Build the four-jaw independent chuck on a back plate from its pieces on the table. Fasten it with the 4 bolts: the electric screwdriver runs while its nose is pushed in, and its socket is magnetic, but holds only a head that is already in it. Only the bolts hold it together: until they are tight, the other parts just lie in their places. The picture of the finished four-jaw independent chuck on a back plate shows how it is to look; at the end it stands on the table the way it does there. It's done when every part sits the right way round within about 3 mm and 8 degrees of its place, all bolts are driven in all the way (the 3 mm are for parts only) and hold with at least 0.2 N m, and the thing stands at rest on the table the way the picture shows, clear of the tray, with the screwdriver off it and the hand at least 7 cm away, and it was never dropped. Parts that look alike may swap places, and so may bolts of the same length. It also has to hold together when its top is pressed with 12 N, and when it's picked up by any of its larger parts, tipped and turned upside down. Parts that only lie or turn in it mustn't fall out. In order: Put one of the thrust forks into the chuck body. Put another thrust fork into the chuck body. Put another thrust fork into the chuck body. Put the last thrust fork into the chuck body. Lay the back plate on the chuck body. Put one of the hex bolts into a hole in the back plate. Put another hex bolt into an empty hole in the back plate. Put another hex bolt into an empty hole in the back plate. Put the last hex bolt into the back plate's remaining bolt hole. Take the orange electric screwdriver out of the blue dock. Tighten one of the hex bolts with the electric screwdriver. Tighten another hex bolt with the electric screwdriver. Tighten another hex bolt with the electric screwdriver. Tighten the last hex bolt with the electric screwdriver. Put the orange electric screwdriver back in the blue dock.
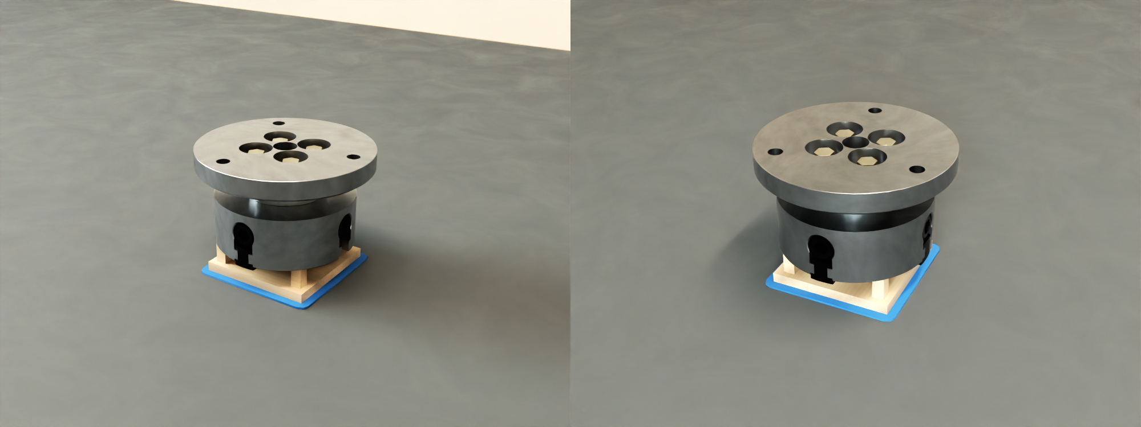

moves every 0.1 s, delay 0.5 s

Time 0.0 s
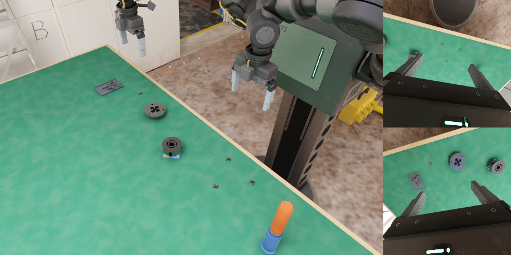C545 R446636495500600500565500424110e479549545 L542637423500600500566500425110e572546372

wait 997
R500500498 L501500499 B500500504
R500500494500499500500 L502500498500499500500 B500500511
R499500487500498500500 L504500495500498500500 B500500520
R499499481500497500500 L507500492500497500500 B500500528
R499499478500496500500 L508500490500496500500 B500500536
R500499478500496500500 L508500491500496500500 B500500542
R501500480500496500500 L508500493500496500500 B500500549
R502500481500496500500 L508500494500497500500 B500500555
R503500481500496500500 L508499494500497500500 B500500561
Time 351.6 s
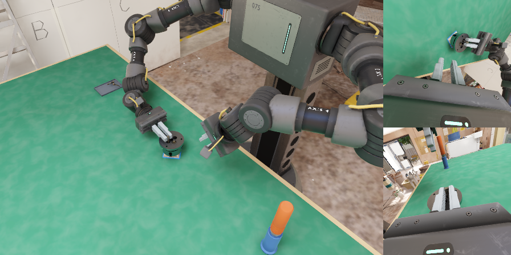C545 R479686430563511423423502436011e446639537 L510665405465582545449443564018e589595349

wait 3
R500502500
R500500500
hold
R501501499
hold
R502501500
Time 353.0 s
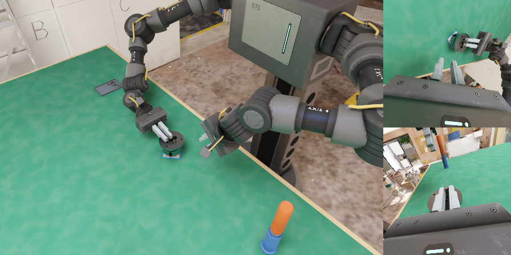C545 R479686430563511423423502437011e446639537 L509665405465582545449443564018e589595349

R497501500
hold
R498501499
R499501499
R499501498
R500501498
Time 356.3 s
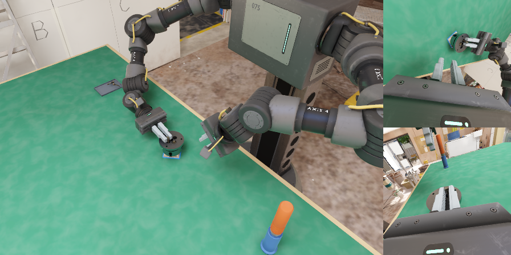C545 R479687429563512423423502437011e446639537 L509665405465582545449443564018e589595349

hold
R501500501500500500514
R501500500500500500506
hold
R500500500
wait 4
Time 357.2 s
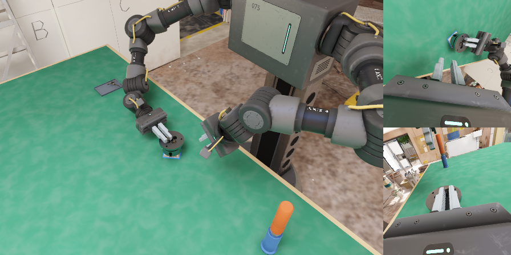C545 R479688430563512423422502437015e447639537 L509666405465582545449443564018e589595349

hold
hold
hold
hold
hold
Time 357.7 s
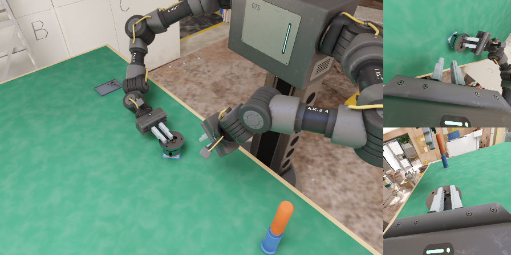C545 R479688430563512423423502437017e447639537 L509665405465582545449443564018e589595349

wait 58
R499498502
R497496503
R492491509502500499500
R487487515506501498504e491481514
R480488527516503494500
R475495538528506489500
R470499546535509486500
R469502548537511486500
R469504548537513486500
R470505547536515487500
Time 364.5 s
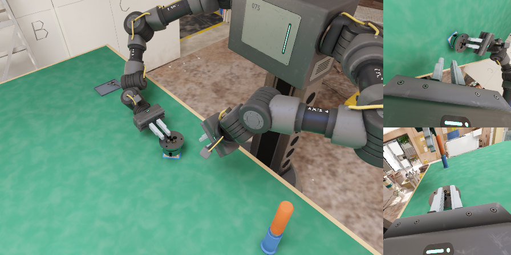C545 R476685433563513423422505437017e445636540 L509666405465582545449443564018e589596349

R468506547535517488500
R467507548535519489503e501472518
R466508548534521491500
R466508546533523492500
R467508546531525493500
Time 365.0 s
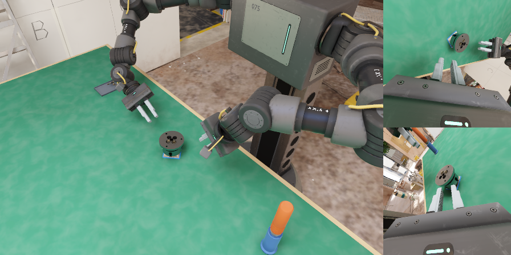C545 R463684454557541429421550466021e441619557 L509665405465582545449443564018e589596349

R467506546530527494503
R467506549529528496503
R468507550528529497497e502485508
R467507551527531499500 Le501504500
R466506549526532500500e502489505
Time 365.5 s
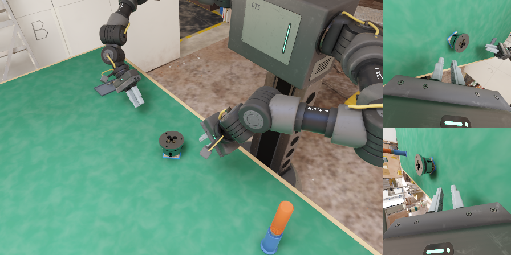C545 R446687477545569443431567527021e442607567 L509665405465582545449443564018e589595349

R465506550525533502500
R465503549523534504500
R467505550521535506500
R466506550520536507504
R471509542517532508500
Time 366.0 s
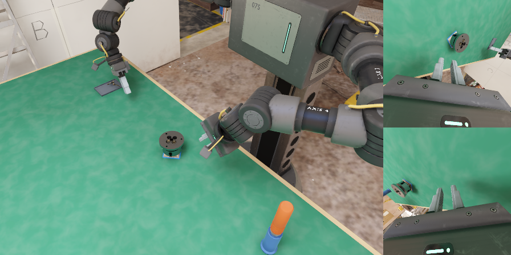C545 R431690501528589463464545582021e444600573 L509665405465582545449443564018e589596349

R478512530513525507497
R488512516508515505500e497502494
R496510507
R500506501
hold
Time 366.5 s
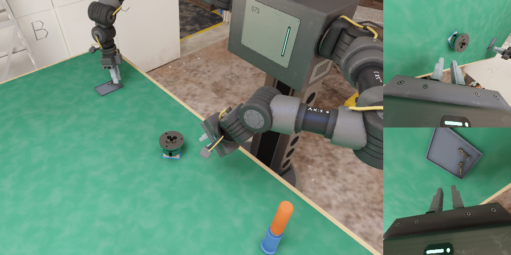C545 R414693526508599488518510598024e445598576 L509665405465582545449443564018e590597349

hold
hold
hold
hold
hold
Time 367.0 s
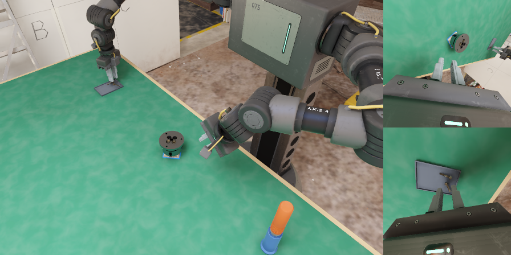C545 R408698534500600500541500591021e444600574 L509666405465582545448443564018e589596349

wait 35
R500500500500501500503
R500502500
R500506500500500500493
R500510500
R500514500
R500514500
R500513500
R500508500
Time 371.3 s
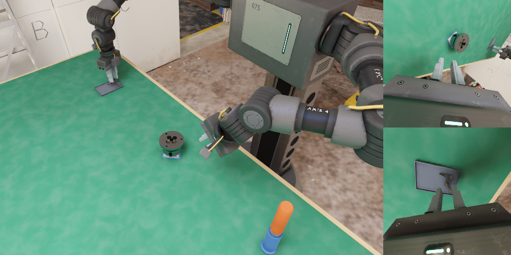C545 R408699534500600500542500591024e444600574 L509665405465582545449443564018e589596349

R501505500
R501502500
hold
R500500500
R500500500500500500486
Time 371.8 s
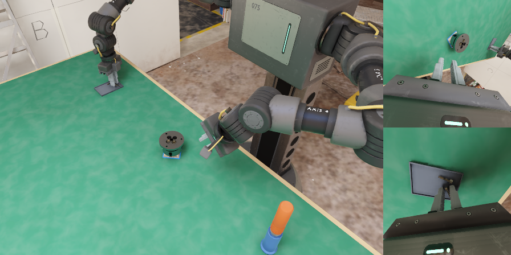C545 R408705534500600500541500591014e444603573 L509665405465582545449443564018e589596349

hold
hold
hold
hold
hold
hold
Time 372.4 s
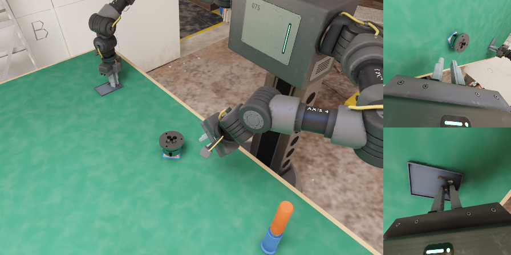C545 R409706534500600500541500591014e444604572 L509665405465582545449443564018e589596349

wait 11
R500497500
R499494500
R504487494498494499500
R511480485494486496500
R522477473489476494500
R531480463485469492500
R537485456482465493500e501494502
R539488451480464494500
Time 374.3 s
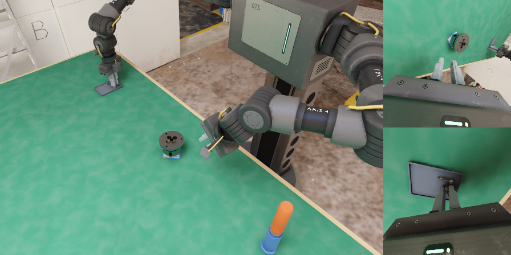C545 R408705534500600500541500591010e444603573 L509665405465582545449443564018e589596349

R539489450479465496500
R540490450478466497500
R539490451477467499500
R538490451475468501500
R538490452474470502500e498507493
